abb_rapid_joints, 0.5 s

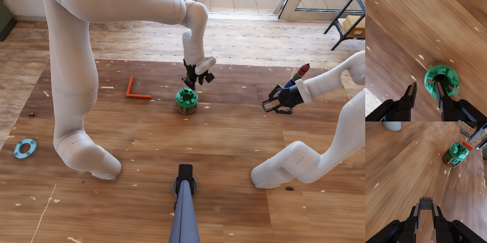R joints -42 30 -6 122 -33 58 2, 340 -348 136, 0 63 -77, 86 40 32, 23. L joints 41 31 0 91 -8 54 100, 417 -32 170, -2 -13 -99, -68 72 -9, 38. Camera -97 3 806, 45 2 -89, 5 -100 0
T_ROB_R: MoveAbsJ [-41.7,29.8,-6.0,122.5,-33.3,58.2,2.1], vmax, fine, tool0;
T_ROB_R: g_MoveTo 23.1;
T_ROB_L: MoveAbsJ [41.4,31.4,0.3,91.2,-8.3,53.5,100.4], vmax, fine, tool0;
T_ROB_L: g_MoveTo 37.9;

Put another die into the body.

T_ROB_R: MoveAbsJ [-33.8,33.6,-12.4,125.3,-48.6,56.6,-13.0], vmax, fine, tool0;
T_ROB_R: g_MoveTo 14.7;
T_ROB_L: MoveAbsJ [36.4,25.3,-0.2,97.3,-25.3,47.7,85.0], vmax, fine, tool0;
